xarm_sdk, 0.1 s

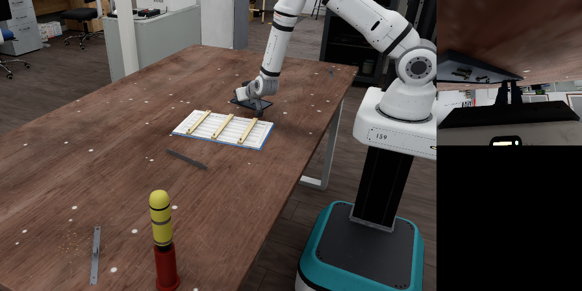R -6 -595 19, -50 -68 -53, 81 -59 0, 7. Base. Camera 1252 -32 603, -76 -40 -51, -46 89 0
arm.set_servo_cartesian([-5.7, -595.2, 18.7, 179.7, 58.0, 53.5])
arm.set_gripper_position(51)
base.move(0.0, 0.0, 0.0)

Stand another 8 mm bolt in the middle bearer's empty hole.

arm.set_servo_cartesian([-5.6, -595.2, 18.5, 179.8, 57.9, 53.5])
arm.set_gripper_position(35)
